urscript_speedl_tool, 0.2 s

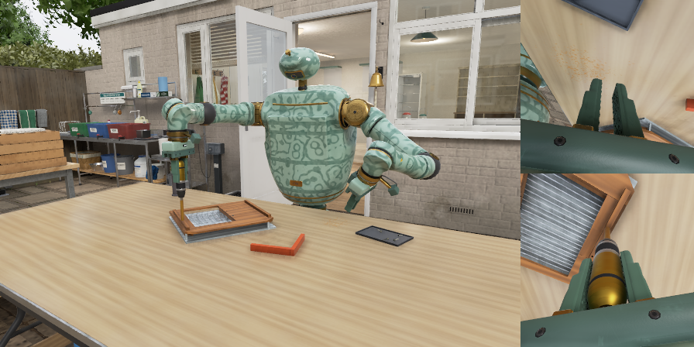R -266 231 1154, -1 100 0, -42 0 -91, 30. L 286 331 1126, -27 85 46, -69 17 -70, 14. Base. Camera 1182, 0 19 98, 100 2 0

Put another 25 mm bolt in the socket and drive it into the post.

speedl(in_tool([-0.001, -0.001, 0.002, 0.00, 0.00, 0.00]), a=5) # right
rq_move(214) # right
speedl(in_tool([0.089, -0.025, -0.039, -0.05, 0.39, 1.16]), a=5) # left
rq_move(222) # left
set_base([0.000, 0.000, 0.00])
